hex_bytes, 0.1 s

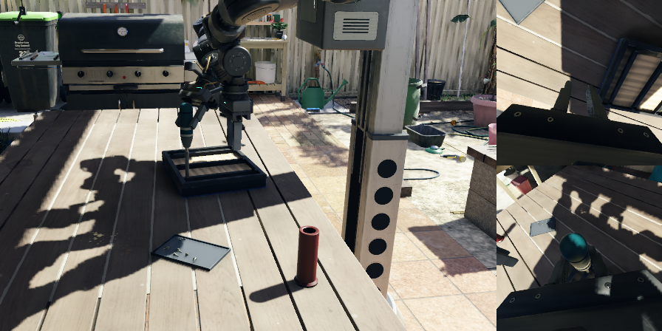R -165 342 1275, -36 63 -69, -89 -1 45, 36. L -30 362 1161, 0 100 0, -35 0 94, 28. Base. Camera 543, 1 34 94, 100 -2 0

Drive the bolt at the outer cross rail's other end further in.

8058017FD800800800FF0800800800800800800BDD800800800
